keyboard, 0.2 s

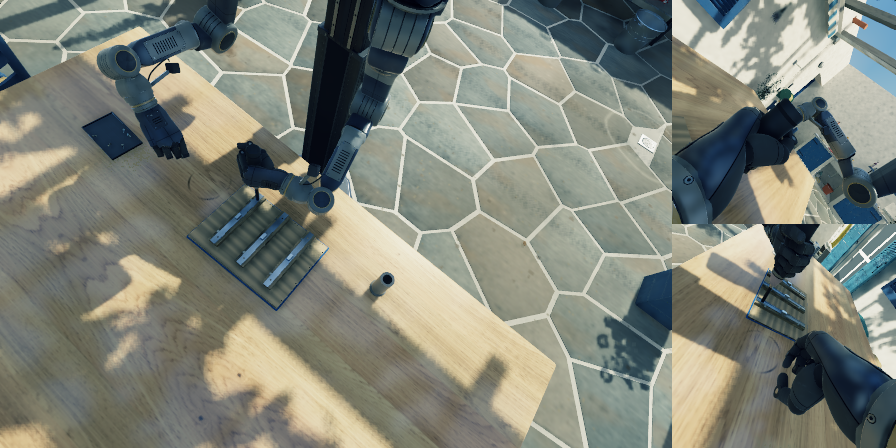R -290 811 565, 2 100 1, 66 0 -75, 1, tips 18 35 107, 18 59 108, 6 43 74, -10 40 66, -21 39 60. L -110 716 539, -50 -5 86, 85 13 51, 0, tips 36 -65 102, 19 -35 71, 5 -34 71, -9 -30 67, -21 -29 66. Base. Camera 907, 15 89 42, 99 -17 0

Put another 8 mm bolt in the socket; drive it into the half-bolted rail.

R> a33 f4 s1 i1 e3 l2 L> a2 r3 s3 i1 l1
